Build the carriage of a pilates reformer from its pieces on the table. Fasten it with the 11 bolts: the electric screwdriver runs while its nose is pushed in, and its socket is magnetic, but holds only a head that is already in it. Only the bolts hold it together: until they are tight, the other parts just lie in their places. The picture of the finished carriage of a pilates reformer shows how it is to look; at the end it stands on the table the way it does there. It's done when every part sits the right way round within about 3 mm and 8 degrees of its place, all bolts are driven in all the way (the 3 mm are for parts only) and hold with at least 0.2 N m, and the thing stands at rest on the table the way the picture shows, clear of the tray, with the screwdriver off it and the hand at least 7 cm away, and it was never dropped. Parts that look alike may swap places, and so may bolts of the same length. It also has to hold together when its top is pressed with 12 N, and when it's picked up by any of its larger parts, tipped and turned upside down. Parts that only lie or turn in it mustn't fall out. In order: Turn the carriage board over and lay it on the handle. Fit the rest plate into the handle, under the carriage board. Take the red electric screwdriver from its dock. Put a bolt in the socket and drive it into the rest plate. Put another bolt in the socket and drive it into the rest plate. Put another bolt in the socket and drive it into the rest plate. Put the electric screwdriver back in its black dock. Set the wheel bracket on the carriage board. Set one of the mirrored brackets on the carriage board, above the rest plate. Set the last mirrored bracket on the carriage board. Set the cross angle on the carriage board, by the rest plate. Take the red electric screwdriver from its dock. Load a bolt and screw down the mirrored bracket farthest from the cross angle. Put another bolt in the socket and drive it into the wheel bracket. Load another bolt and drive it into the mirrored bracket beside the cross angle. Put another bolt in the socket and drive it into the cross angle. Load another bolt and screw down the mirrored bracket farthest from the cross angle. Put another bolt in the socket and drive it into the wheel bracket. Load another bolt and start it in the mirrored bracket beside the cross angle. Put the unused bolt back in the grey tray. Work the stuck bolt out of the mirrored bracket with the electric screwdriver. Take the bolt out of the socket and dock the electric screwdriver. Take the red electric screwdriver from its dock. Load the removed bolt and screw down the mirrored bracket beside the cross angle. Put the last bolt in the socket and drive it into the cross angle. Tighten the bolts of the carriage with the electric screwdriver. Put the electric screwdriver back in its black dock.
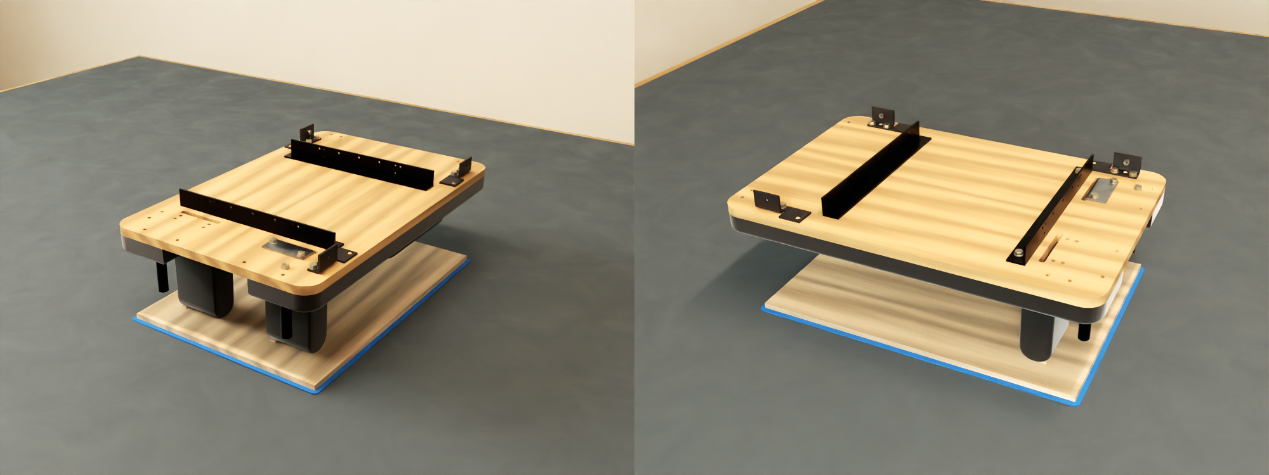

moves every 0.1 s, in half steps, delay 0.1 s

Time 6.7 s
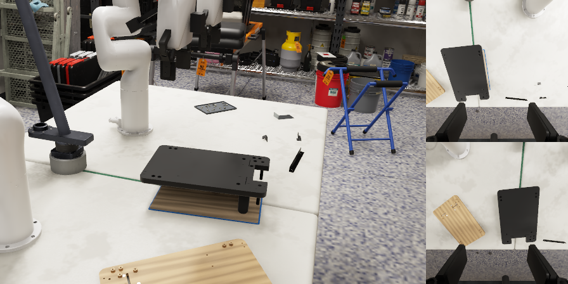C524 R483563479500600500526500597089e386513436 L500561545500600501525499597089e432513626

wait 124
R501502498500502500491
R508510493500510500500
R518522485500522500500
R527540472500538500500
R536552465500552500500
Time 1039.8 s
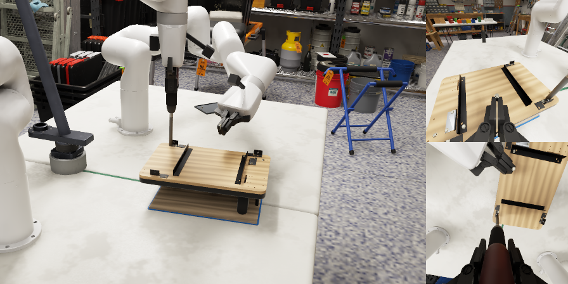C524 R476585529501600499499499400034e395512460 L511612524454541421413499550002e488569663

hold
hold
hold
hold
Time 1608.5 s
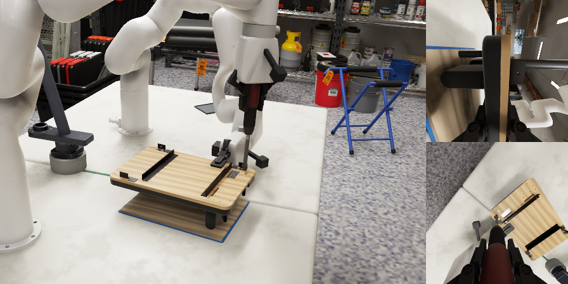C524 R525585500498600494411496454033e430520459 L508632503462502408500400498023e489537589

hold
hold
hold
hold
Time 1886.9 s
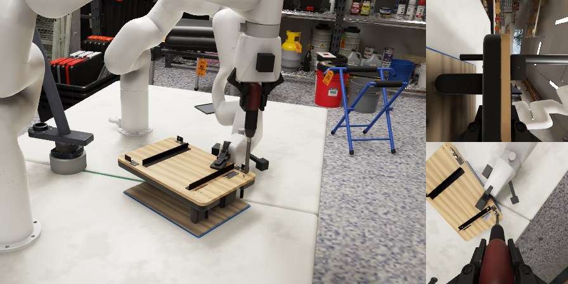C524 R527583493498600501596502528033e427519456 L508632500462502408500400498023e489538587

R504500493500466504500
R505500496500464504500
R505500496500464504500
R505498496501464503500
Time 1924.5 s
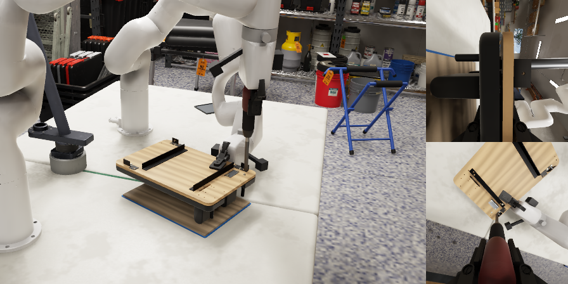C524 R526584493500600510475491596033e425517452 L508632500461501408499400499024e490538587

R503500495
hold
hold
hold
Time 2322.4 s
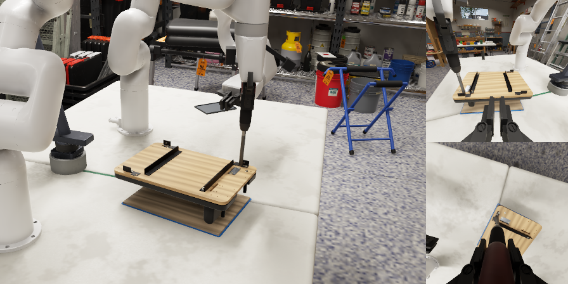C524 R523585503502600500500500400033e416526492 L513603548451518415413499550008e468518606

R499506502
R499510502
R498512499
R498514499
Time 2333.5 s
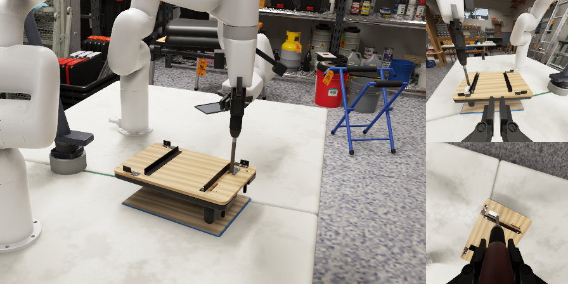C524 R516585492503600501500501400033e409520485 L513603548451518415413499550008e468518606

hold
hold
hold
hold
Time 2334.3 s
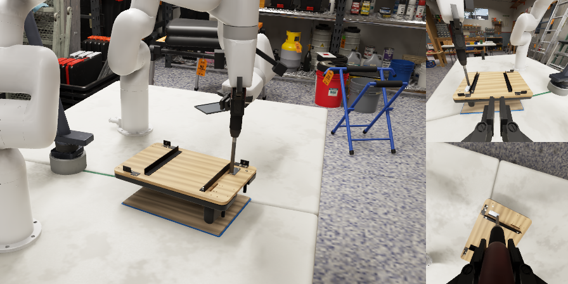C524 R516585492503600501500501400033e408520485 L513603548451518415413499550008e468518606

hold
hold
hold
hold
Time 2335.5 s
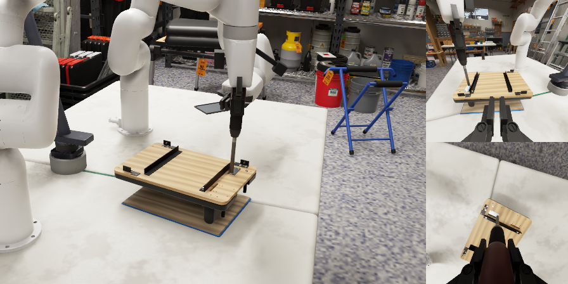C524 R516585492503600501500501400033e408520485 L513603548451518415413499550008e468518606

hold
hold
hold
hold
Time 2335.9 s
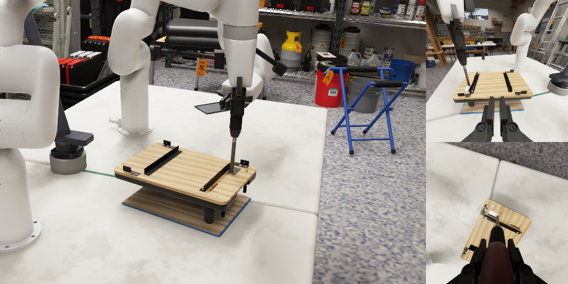C524 R516585492503600501500501400033e408520485 L513603548451518415413499550008e468518606

hold
R500502500
hold
R498502499
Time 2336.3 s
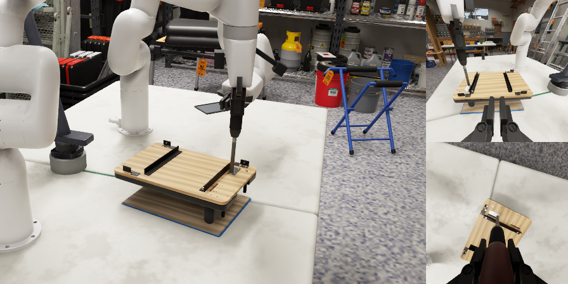C524 R516585492503600501500501400033e408520485 L513603548451518415413499550008e468518606

hold
R500504500
R502504501500508500500
R502504501500524500500
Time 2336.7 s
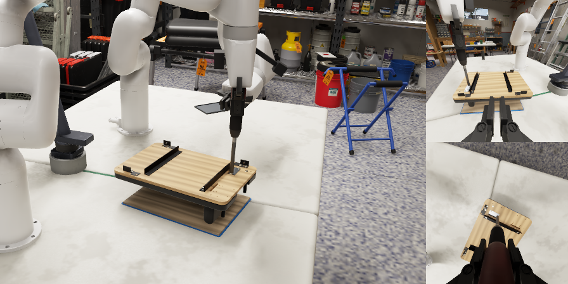C524 R516585492503600501498501400033e408520485 L513603548451518415413499550008e468518606

R499504502500538500500
R499504502500546500500
R499504502498546499500
R499504502500548500500
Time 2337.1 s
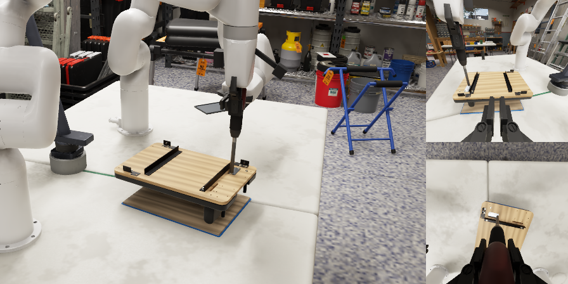C524 R516585492503600500468501405033e408523489 L513603548451518415413499550008e468518606

R500502500500548500500
R500502500500548500500
R501500503500548500500
R500500500500548500500
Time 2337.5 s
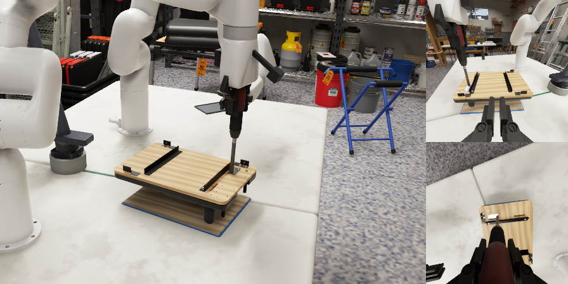C524 R516585492503600499434501425033e408526494 L513603548451518415413499550008e468518606

R500500500500546500500
R500500500500544500500
R500500500500542500500
R500500500500538500500
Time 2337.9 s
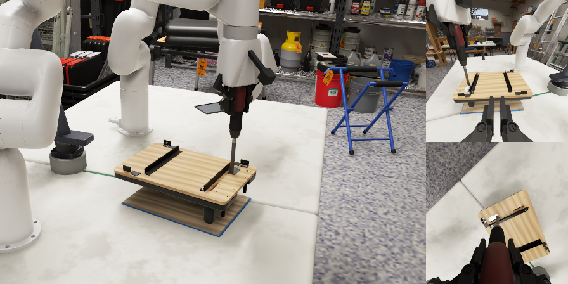C524 R516585492502600498415501447033e409528497 L513603548451518415413499550008e468518606

R500500500500528500500
hold
R500500500500504500500
hold
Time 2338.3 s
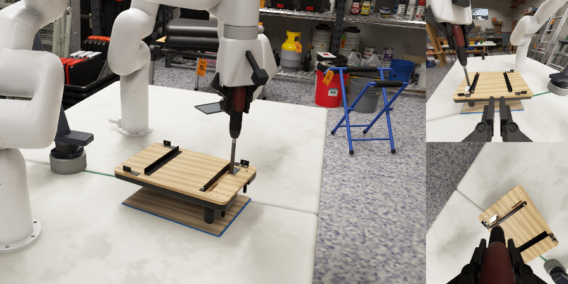C524 R516585493502600498409501458033e409530499 L513603548451518415413499550008e468518606

hold
hold
hold
hold
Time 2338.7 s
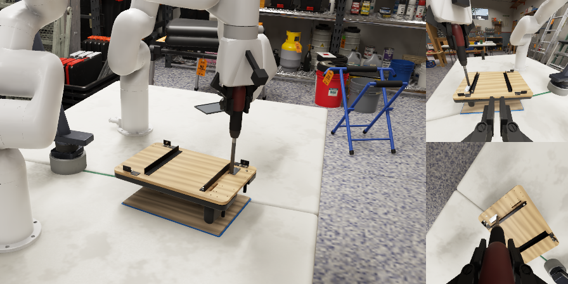C524 R516585493502600497409501458033e409530499 L513603548451518415413499550008e468518606

hold
hold
hold
hold
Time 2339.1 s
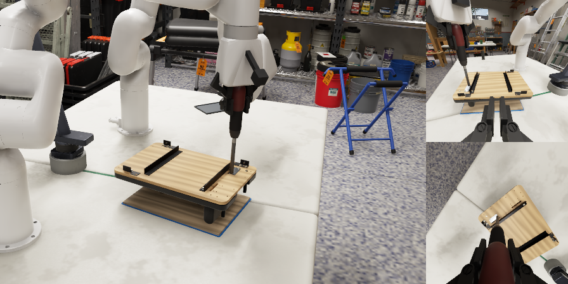C524 R516585493502600497409501458033e409530499 L513603548451518415413499550008e468518606

hold
hold
hold
hold
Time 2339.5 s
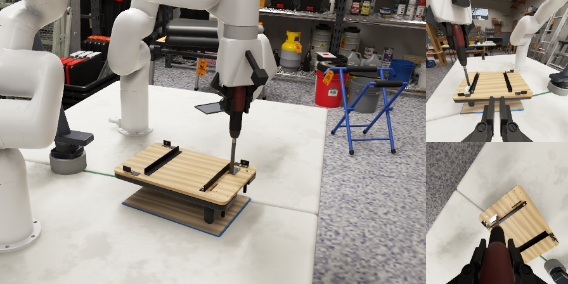C524 R516585493502600497409501458033e409530499 L513603548451518415413499550008e468518606

hold
hold
hold
hold
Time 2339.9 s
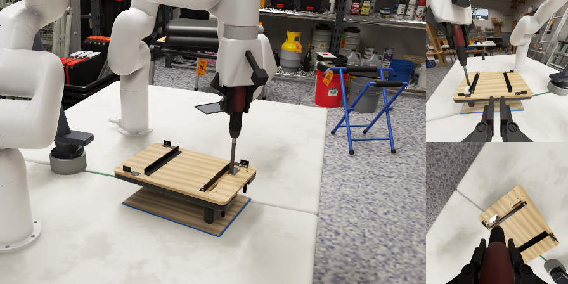C524 R516585493502600497409501458033e409530499 L513603548451518415413499550008e468518606

hold
hold
hold
hold
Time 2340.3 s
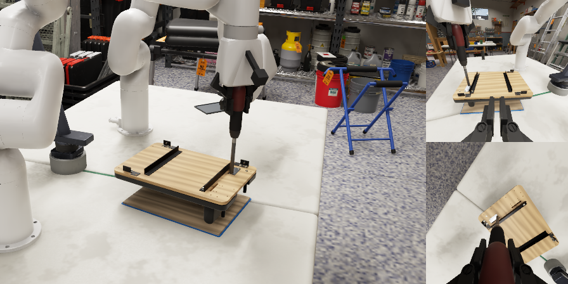C524 R516585493502600497409501458033e409530499 L513603548451518415413499550008e468518606

hold
hold
hold
hold
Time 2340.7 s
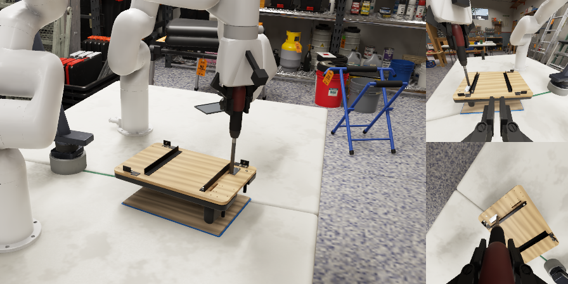C524 R516585493502600497409501458033e409530499 L513603548451518415413499550008e468518606

hold
hold
R500502500
R500506500
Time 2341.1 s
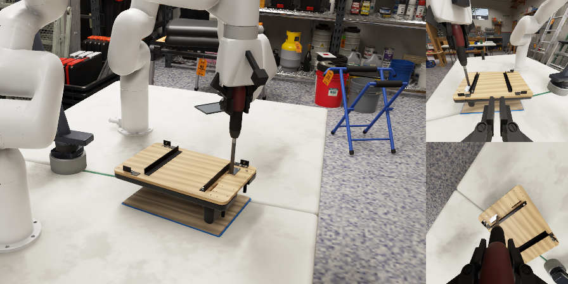C524 R516585493502600497409501458033e409530499 L513603548451518415413499550008e468518606

R500510500
R500512500
R500512500
R500512500
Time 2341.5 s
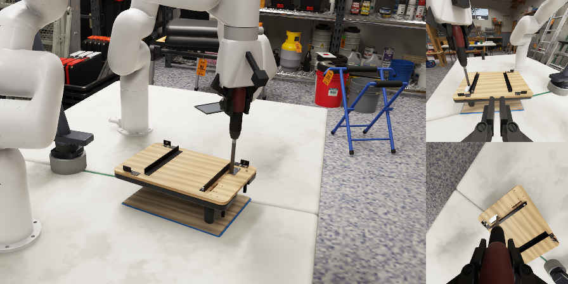C524 R516586493502600497410501457033e409530499 L513603548451518415413499550008e468518606

hold
hold
R499510502
hold
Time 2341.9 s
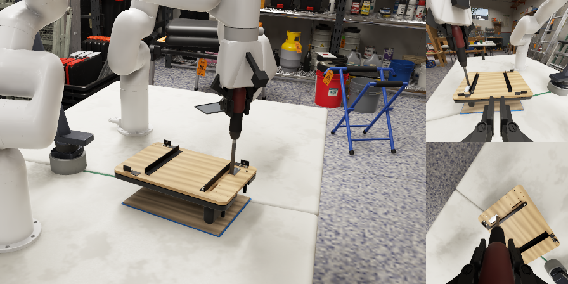C524 R516586493502600498409501458033e410530499 L513603548451518415413499550008e468518606

R500510500
hold
hold
hold
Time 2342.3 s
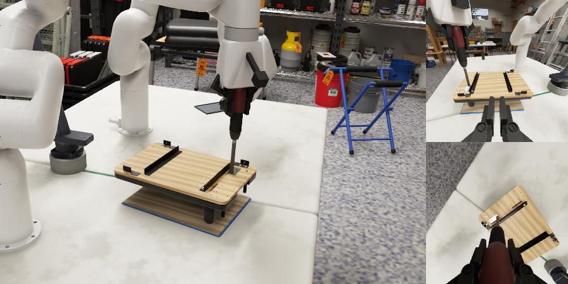C524 R517586492502600498409501458033e410530499 L513603548451518415413499550008e468518606

hold
hold
hold
R499504502
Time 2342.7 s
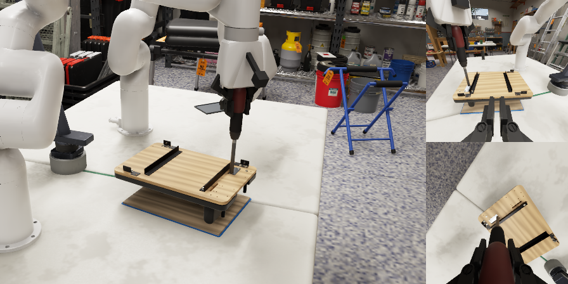C524 R517586492502600498409501458033e410530499 L513603548451518415413499550008e468518606

R499500502
R499496502
R500496500
R499496502
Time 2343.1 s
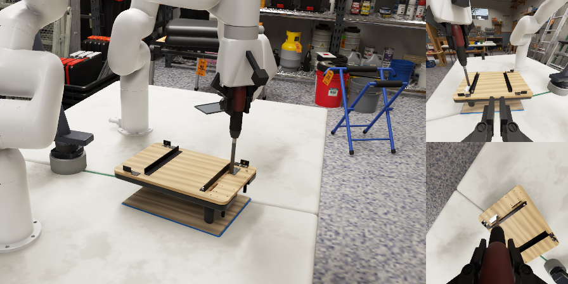C524 R516585493502600497409501458033e409530499 L513603548451518415413499550008e468518606

hold
hold
hold
hold
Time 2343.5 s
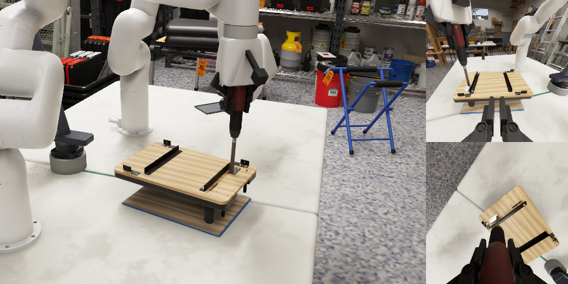C524 R516585493502600497409501458033e409530499 L513603548451518415413499550008e468518606

hold
R500498500502500501500
hold
hold
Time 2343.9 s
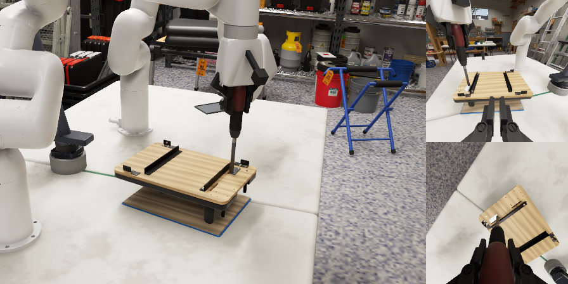C524 R516585493502600497409501458033e409530499 L513603548451518415413499550008e468518606

hold
hold
hold
hold
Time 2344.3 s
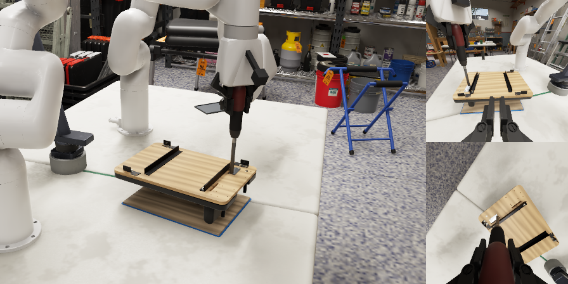C524 R516585493502600497409501458033e409530499 L513603548451518415413499550008e468518606

hold
hold
hold
hold
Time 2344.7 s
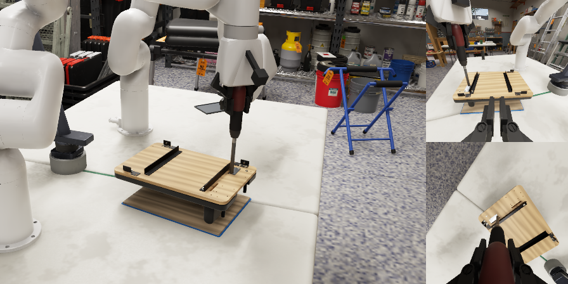C524 R516585493502600497409501458033e409530499 L513603548451518415413499550008e468518606

hold
hold
hold
hold
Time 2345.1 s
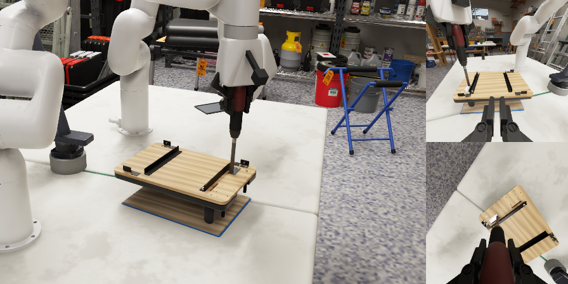C524 R516585493502600497409501458033e409530499 L513603548451518415413499550008e468518606

hold
hold
hold
hold
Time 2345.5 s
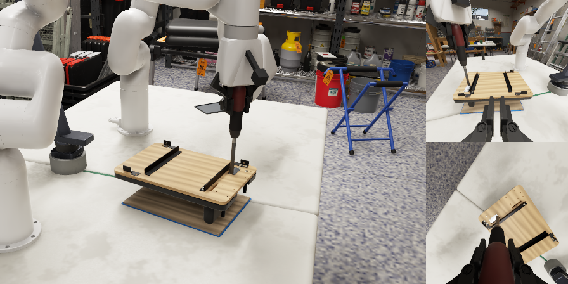C524 R516585493502600497409501458033e409530499 L513603548451518415413499550008e468518606

hold
R500496500
R500494500
R500492500
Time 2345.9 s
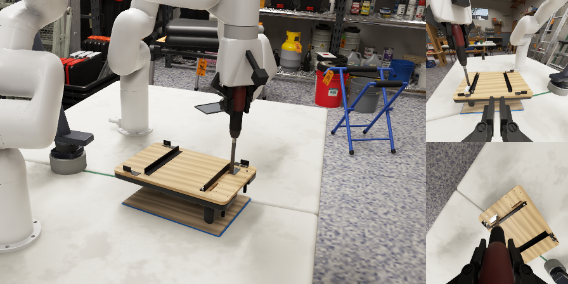C524 R516585493502600497409501458033e409530499 L513603548451518415413499550008e468518606

R500488500
R500484500
R500484500
R501490498
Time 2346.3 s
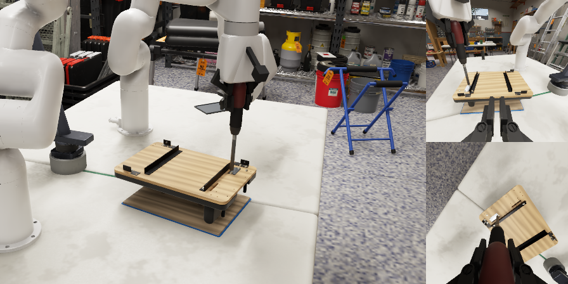C524 R516582493502600498409501458033e410529498 L513603548451518415413499550008e468518606

R501492498
hold
R500496500
hold
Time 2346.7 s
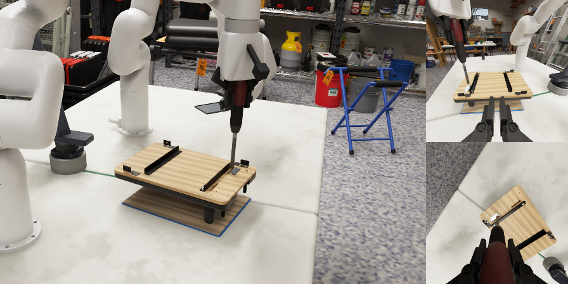C524 R517582493502600498409501458033e410529498 L513603548451518415413499550008e468518606

hold
hold
hold
hold
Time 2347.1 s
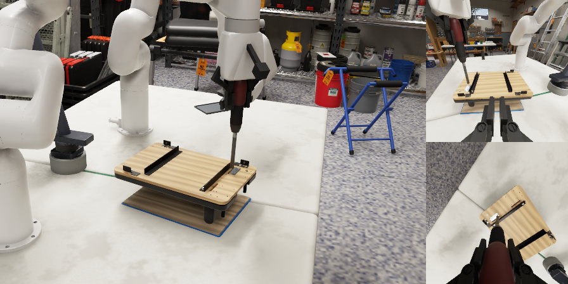C524 R517582493502600498409501458033e410529498 L513603548451518415413499550008e468518606

hold
hold
R500494500500498500500
R500486500500494500500
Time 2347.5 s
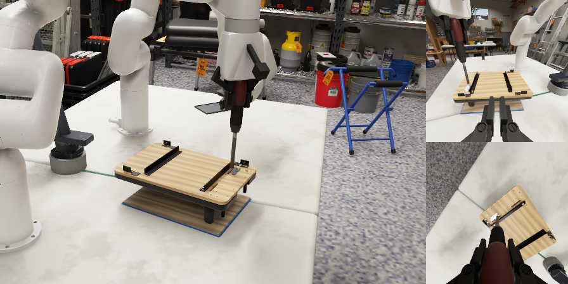C524 R516581493502600498410501457033e410529498 L513603548451518415413499550008e468518606

R502482504500484500500
R504482505500472500500
R507484508500456500500
R510484510501442498500
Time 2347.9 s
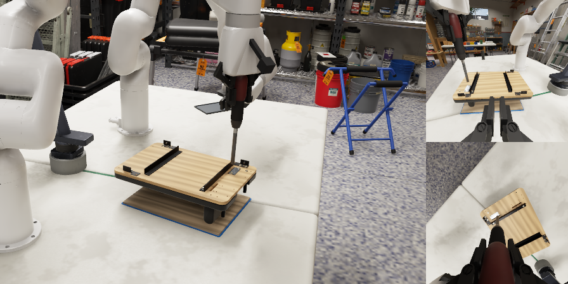C524 R517578494502600498420501440033e411527495 L513603548451518415413499550008e468518606

R510490515500432500500
R512494516500428500500
R512494516501426498500
R511496513501428498500
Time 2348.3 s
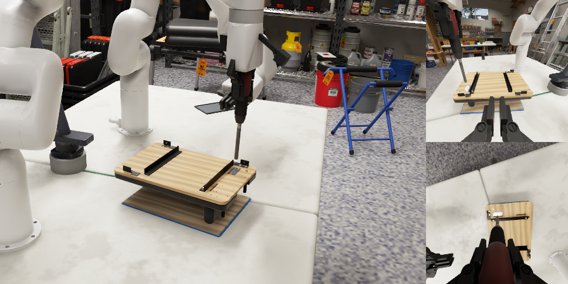C524 R520577496503600500467501406033e412524490 L513603548451518415413499550008e468518606

R509500512501438498500
R507510511500452500500
R507514504500468500500
R503518502500482500500
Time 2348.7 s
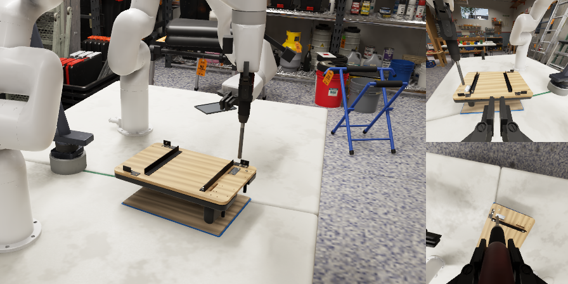C524 R521578498503600501497501400033e414523487 L513603548451518415413499550008e468518606

R499518502
R499514502500498500500
R500506500
R500502500
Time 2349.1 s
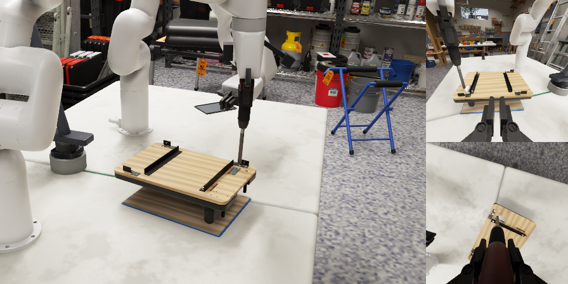C524 R521582498503600501500501400033e414523487 L513603548451518415413499550008e468518606

hold
R500498500
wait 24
R500500500
R500502500
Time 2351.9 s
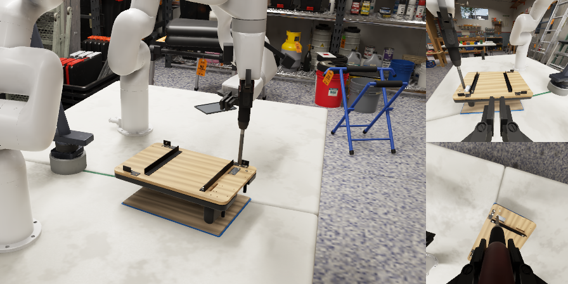C524 R521582498503600501500501400033e414523487 L513603548451518415413499550008e468518606

R500504500
R502504501
R502506501
R500506500
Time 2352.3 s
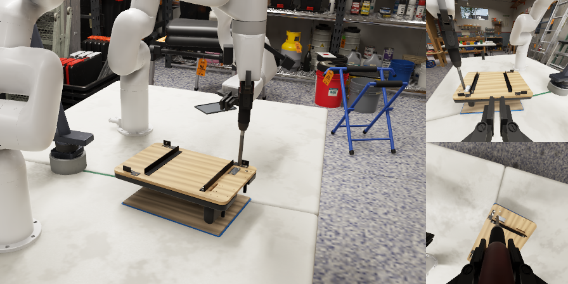C524 R522583498503600501500501400033e414523488 L513603548451518415413499550008e468518606

R499504497
R498502499
R500502500
hold
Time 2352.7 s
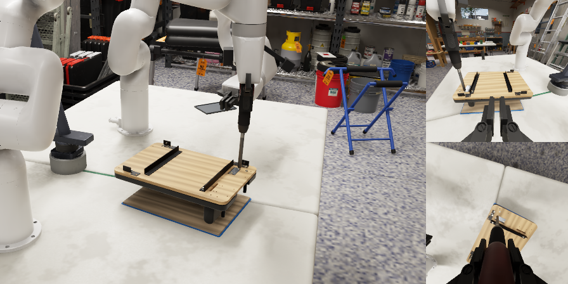C524 R521584498503600501500501400033e414523488 L513603548451518415413499550008e468518606

R500500500
hold
hold
hold
